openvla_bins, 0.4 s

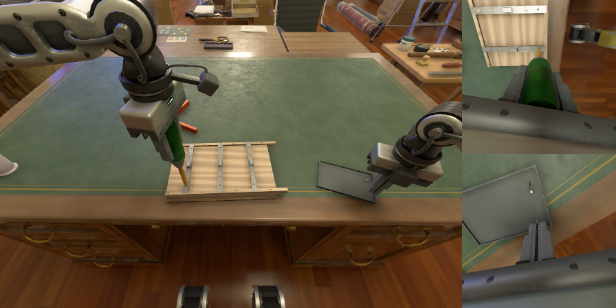R 363 85 481, 1 65 76, 91 31 -27, 2. L -115 -15 376, 0 65 76, -21 75 -63, 37. Base. Head 0 50. Camera 466, 0 -64 -77

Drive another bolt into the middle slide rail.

128 128 128 128 128 128 0 127 125 125 128 128 128 0 128 128 128 128 128
